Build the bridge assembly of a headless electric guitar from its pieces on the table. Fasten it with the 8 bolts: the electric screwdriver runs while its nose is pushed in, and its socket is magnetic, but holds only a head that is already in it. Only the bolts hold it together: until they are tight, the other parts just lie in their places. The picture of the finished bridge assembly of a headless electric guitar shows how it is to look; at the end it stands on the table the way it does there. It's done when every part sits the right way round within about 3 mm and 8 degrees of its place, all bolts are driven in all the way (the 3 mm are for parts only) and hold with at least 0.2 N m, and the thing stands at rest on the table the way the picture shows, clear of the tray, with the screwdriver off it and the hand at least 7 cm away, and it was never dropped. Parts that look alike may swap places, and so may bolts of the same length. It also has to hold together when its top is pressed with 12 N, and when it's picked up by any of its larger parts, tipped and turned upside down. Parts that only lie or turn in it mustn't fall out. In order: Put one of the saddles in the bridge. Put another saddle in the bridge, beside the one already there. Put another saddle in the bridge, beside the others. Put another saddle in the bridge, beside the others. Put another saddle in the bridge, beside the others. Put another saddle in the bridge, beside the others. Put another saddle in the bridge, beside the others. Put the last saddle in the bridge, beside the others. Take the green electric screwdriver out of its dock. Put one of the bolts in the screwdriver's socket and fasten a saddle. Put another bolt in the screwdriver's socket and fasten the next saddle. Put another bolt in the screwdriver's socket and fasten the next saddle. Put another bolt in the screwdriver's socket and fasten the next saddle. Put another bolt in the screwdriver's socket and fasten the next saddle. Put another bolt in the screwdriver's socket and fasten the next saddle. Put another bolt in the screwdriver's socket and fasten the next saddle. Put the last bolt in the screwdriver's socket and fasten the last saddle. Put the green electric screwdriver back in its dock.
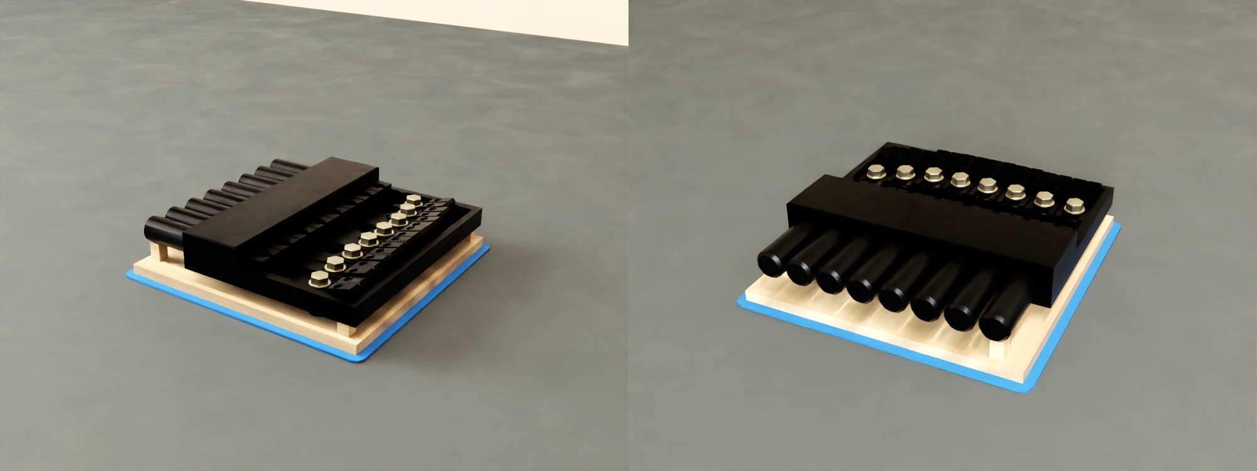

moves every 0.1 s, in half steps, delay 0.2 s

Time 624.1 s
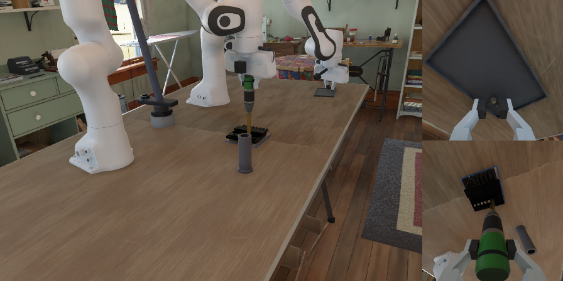C523 R530571529500600501565501424035e430458509 L647617677500600500452500588017e563486665

hold
hold
hold
R499508498
hold
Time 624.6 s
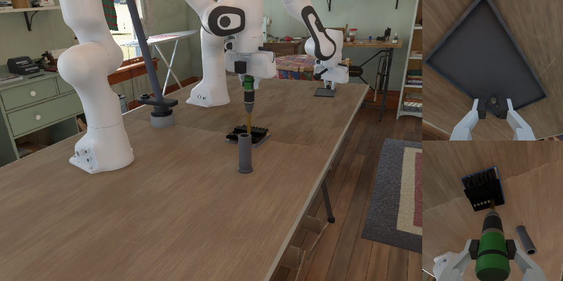C523 R530571529500600502566501425035e430458509 L647617677500600500452500588017e563486665

hold
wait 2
R500504500
R500502500
R498500501
R498498501
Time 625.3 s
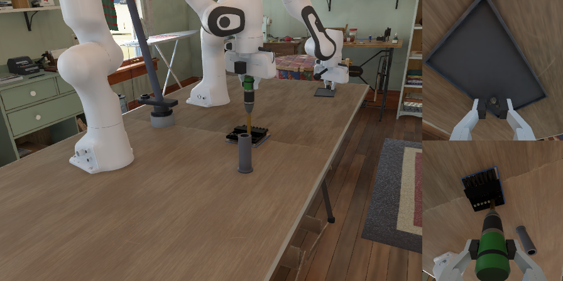C523 R530571529500600502565501424035e430458509 L647617677500600500452500588017e563486665

hold
R500500500
hold
hold
hold
